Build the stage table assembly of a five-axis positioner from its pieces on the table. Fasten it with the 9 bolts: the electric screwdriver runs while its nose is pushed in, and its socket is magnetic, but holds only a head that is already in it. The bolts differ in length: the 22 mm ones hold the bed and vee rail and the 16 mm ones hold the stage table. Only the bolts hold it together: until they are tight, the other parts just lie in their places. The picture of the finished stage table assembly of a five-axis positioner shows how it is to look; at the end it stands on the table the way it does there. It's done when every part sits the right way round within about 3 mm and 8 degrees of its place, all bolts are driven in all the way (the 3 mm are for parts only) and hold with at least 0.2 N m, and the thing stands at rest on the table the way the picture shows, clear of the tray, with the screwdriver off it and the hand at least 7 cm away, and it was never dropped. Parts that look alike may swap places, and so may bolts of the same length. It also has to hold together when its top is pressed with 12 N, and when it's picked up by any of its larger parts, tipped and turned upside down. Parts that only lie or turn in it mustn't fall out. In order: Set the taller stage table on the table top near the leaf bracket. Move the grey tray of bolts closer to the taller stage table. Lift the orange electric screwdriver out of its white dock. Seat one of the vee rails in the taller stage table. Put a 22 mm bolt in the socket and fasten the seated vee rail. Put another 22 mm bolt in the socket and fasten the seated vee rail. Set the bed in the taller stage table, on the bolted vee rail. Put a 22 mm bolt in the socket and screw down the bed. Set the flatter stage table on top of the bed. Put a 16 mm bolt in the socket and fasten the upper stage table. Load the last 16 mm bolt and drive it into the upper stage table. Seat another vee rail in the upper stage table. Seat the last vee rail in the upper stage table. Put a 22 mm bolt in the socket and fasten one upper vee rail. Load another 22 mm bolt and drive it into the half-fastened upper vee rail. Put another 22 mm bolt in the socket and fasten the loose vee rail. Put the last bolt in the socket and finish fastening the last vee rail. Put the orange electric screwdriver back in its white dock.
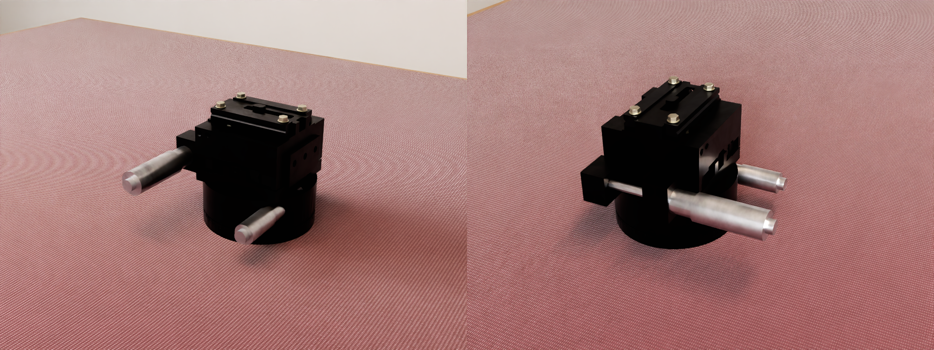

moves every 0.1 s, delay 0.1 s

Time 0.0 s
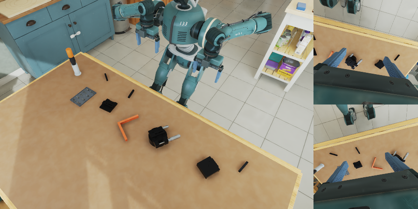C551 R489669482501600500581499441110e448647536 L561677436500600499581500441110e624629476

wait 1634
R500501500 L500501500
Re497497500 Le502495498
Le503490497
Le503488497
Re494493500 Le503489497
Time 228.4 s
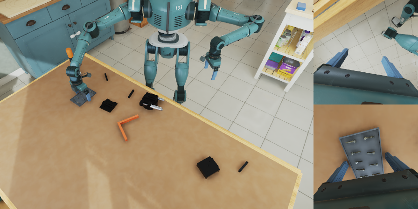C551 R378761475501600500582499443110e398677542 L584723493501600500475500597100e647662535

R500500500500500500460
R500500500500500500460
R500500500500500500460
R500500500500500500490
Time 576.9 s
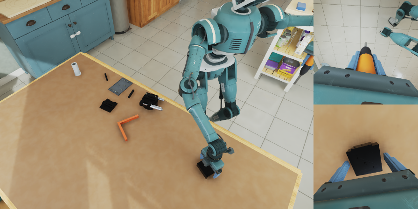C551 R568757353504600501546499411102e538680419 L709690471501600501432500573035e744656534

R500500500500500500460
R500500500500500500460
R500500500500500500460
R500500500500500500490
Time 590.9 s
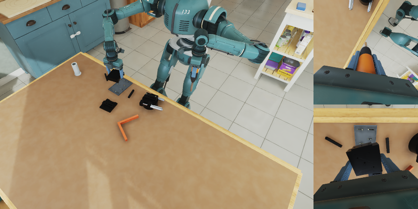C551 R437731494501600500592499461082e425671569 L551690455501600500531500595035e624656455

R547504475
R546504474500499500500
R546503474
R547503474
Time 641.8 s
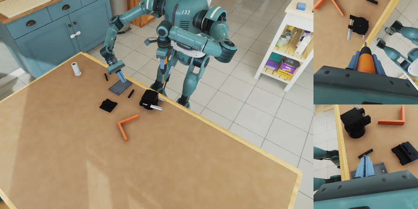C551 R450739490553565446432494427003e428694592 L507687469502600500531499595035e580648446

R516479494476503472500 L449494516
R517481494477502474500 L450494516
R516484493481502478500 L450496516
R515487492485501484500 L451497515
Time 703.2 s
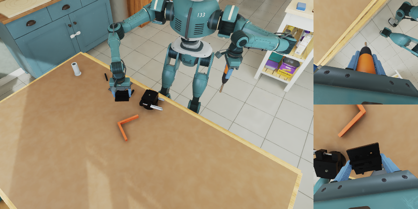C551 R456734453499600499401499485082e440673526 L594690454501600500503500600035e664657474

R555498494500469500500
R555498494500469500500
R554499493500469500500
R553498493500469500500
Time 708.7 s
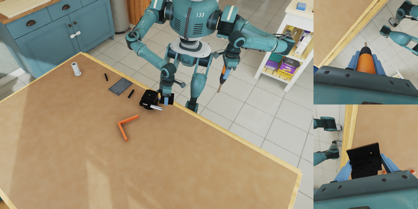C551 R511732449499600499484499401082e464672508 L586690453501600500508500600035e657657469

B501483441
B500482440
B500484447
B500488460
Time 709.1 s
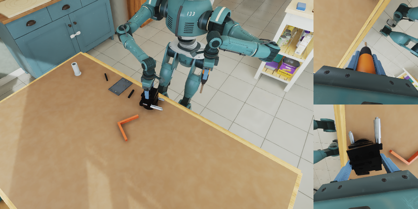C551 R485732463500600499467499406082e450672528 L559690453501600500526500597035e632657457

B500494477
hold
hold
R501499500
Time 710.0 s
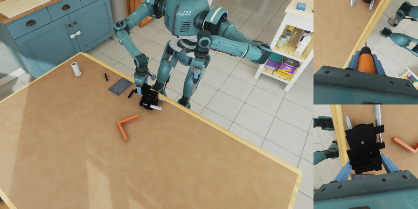C551 R480732466500600499463499407082e447672533 L554690453501600500529500596035e627657454

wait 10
R506501498
R512504496
R517506494
R518505493
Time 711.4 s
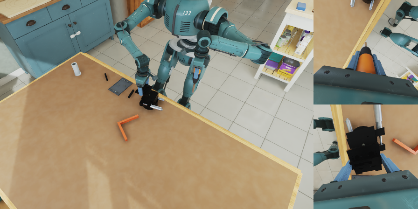C551 R483733465500600499463499407082e449673532 L554690453501600500529500596035e627657454

R516504494
R511503496
R508502497500500499500
R505501498
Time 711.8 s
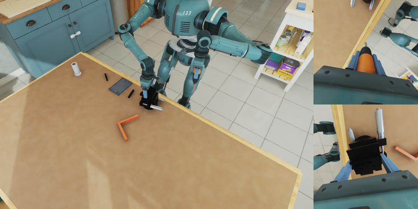C551 R489736463499600499464499407082e454674528 L554690453501600500529500596035e627657454

R504500498
hold
R501499500
hold
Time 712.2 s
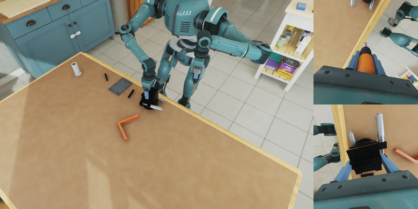C551 R491736462500600499463499407082e455675528 L554690453501600500529500596035e627657454

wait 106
R500500500
R500504500500501500500
R500507500
R500507500
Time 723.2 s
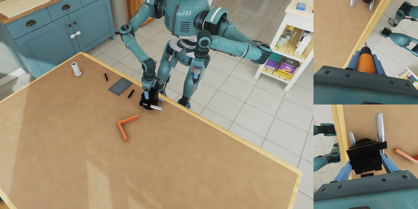C551 R491737462500600499463499407082e455675528 L554690453501600500529500596035e627657454

R500505500
R501504500
R501503500
R500502501
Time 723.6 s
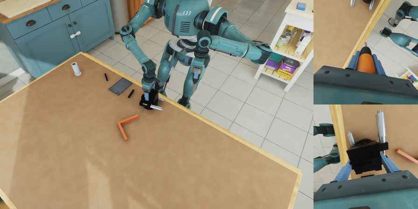C551 R491740462500600499463499407082e456676528 L554690453501600500529500596035e627657454

R500502500
hold
R500502500501500500500
hold
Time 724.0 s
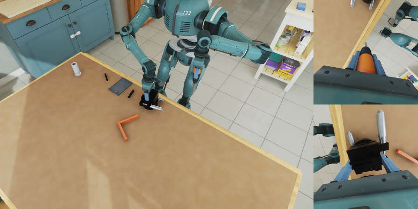C551 R491740462500600499463499407082e456676528 L554690453501600500529500596035e627657454

hold
hold
hold
hold
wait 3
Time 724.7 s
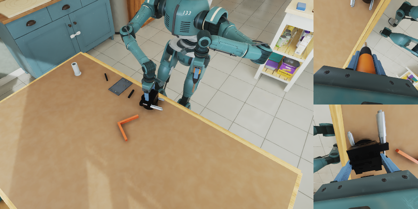C551 R491740462500600499463499407082e456676528 L554690453501600500529500596035e627657454

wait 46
R501502500500500500514
hold
R500502501
hold
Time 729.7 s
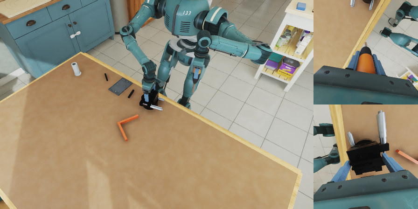C551 R491741462500600499463499407096e456677528 L554690453501600500529500596035e627657454

R499496500
R500489500
R500480501500500500496
R499473502
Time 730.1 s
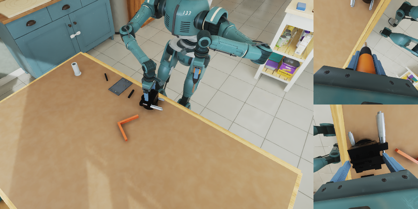C551 R491738462500600499463500407096e456676527 L554690453501600500529500596035e627657454

R492474507500502500485
R480484517500505499500
R468493526499507499484
R463497531499508498500
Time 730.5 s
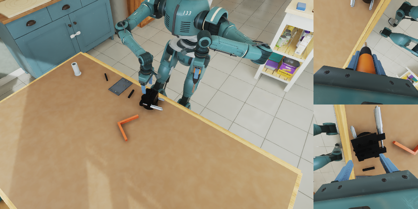C551 R485729467501600499458499409074e450671531 L554690453501600500529500596035e627657454

R462499533499508498482
R461500534499509498500
R460501534499509498478
R460501533499509498500
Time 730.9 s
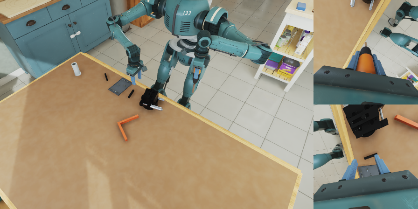C551 R468728481503600496447498415048e434672547 L554690453501600500529500596035e627657455

R461501533499508498481
R461503534499508498500
R463508533500508499487
R467516529500508499500
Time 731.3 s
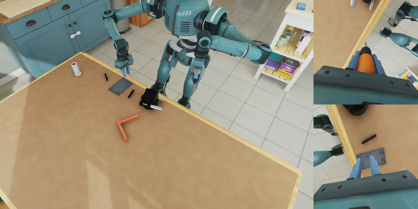C551 R451729496506600493436498423020e424672567 L554690453501600500529500596035e627657455

R475526523499506499493
R486535515
R495539508500501500500
R499537503
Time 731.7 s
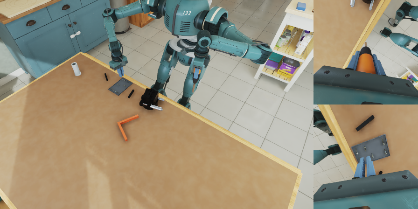C551 R442742504506599492431499427007e422675580 L554690453501600500529500596035e627657454

R501530501
R500522500
R499514500
R499509500
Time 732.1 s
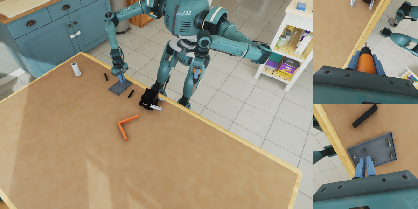C551 R442754505506600492431499428007e424681580 L554690453501600500529500596035e627657454

R500505500
R500503500
R500502501
hold
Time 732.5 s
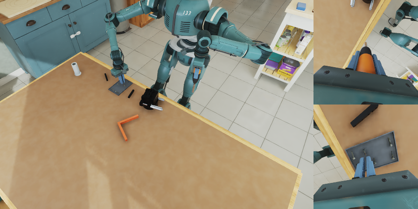C551 R442756504506600492431499428007e424682579 L554690453501600500529500596035e627657454

hold
R500500500
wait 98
R500501499
R502503497
R504506495
R505507495501499500500
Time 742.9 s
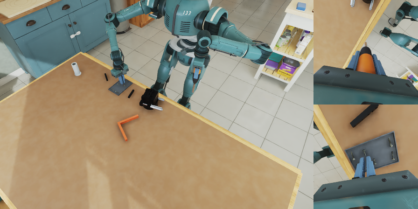C551 R442757504506600492431499428007e424682579 L554690453501600500529500596035e627657454

R504507496
R502505497
R501504499
R501503499
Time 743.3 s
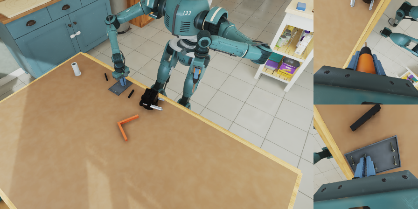C551 R444760502506600493432499427007e425684576 L554690453501600500529500596035e627657454

hold
R500501500
R500501500499500500493
hold
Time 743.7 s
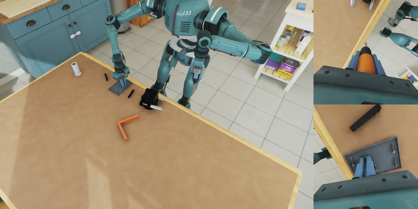C551 R444760502506600493432499427007e425684576 L554690453501600500529500596035e627657454

R500501500500500500500
hold
hold
hold
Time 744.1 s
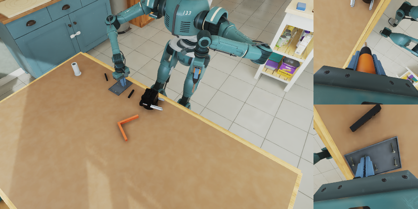C551 R444760502506600493432499427003e425684576 L554690453501600500529500596035e627657454

hold
hold
R500501500
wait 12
R500496500 L492498503
R500488500 L479498507
R501479498496500496500 L466497512
R504473496489501489500 L457495516
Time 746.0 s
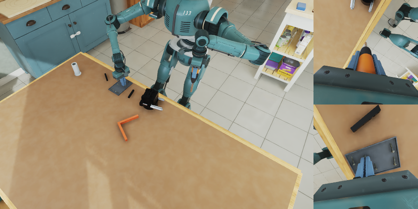C551 R444758502506600493432499427003e425683576 L550690455501600500529500596035e622657452

R508473493483501482500 L453495517e451490485
R511477490477501478500e498502535 L452496517
R513478487474501475500 L452496516
R513477486473502474500 L453496517
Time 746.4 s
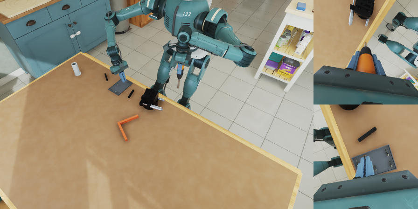C551 R447747499529591470430498428003e423683588 L530689461501600500529500596035e601653445

R512479487474502474500 L453497517e451486501
R511478486474502475500 L451495516
R512478486474501475500 L451494515e451487508
R513479487474501475500 L453495516
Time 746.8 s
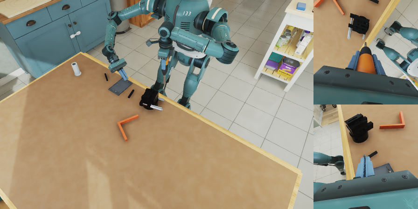C551 R453737493557556439428498431003e426690599 L509687468501600500529500596035e579648445

R513481488477501477500 L454496516
R512483488481501481500 L453496517
R512488488487500487500 L453496516
R512493489493500493500 L454496515
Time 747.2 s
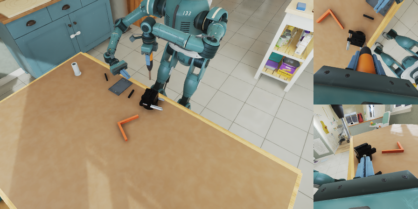C551 R458728487567512427426499432003e435704599 L488686476501600500529500596035e558645451

R510496491 L458496513
R506498494 L463497511
R504499496 L472499508
R503500498 L481502504
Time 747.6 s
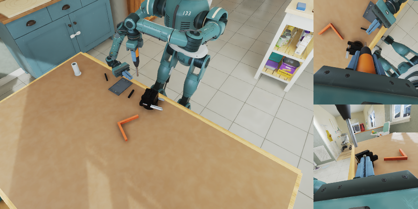C551 R462726484568503426426500432003e438708596 L469685482501600500529499596035e541643461

R502500499 L489503501
L496504501
L499503500
L500502499
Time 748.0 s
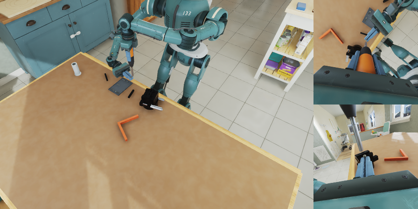C551 R462726483568503426426500432003e438708595 L464686483501600500529500596035e536644465

L500501500
hold
hold
hold
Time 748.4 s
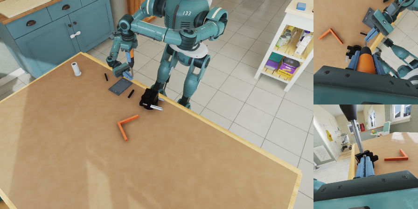C551 R462726483568503426426500432003e438708595 L464687483501600500529500596035e536645465

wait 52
L499499500
L497499501
L495500502
L495501502
R500499500 L496501501
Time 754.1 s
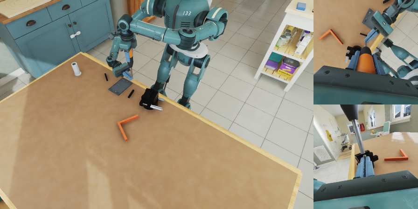C551 R462726483568503426426500432003e438708595 L462688483501600500530500596035e535645466

L498501500
hold
L500501500
L500501500
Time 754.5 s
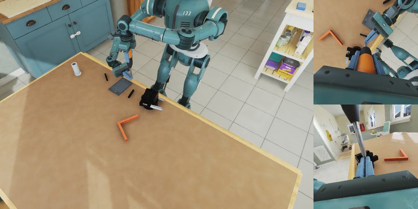C551 R462726483568503426426500432003e438708595 L461689483501600500529500596035e534645467

L500501500
L500501500500491500500
L501500500500475500500
L501499500500464500500
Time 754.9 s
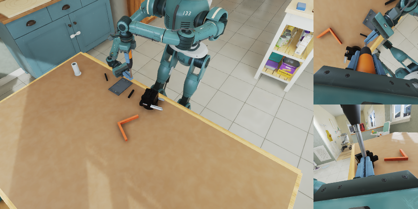C551 R462726483568504426426500432003e438708595 L461690483501600500519500598035e534646467

L501498501500461500500
L500498501500461500500
L499498501500461500500
L499498500501461500500
